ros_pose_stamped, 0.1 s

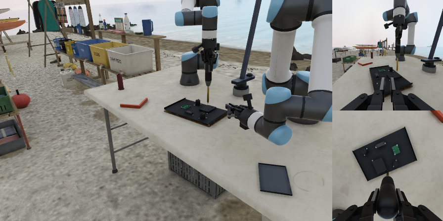R 308 5 249, 1 0 -100, -26 -97 0, 36. L 454 279 141, -26 -97 0, -97 26 0, 11. Camera 1263 898 590, -54 -73 -41, -79 61 -6
right_pose: {position: {x: 0.3082, y: 0.0047, z: 0.2490}, orientation: {x: 0.991, y: -0.130, z: 0.007, w: 0.001}}
right_gripper: {position: 0.0361}
left_pose: {position: {x: 0.4540, y: 0.2787, z: 0.1405}, orientation: {x: 0.432, y: -0.561, z: 0.431, w: 0.559}}
left_gripper: {position: 0.0110}

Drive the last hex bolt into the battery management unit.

right_pose: {position: {x: 0.3084, y: 0.0049, z: 0.2454}, orientation: {x: 0.992, y: -0.130, z: 0.007, w: 0.001}}
right_gripper: {position: 0.0206}
left_pose: {position: {x: 0.4541, y: 0.2788, z: 0.1406}, orientation: {x: 0.432, y: -0.562, z: 0.431, w: 0.559}}
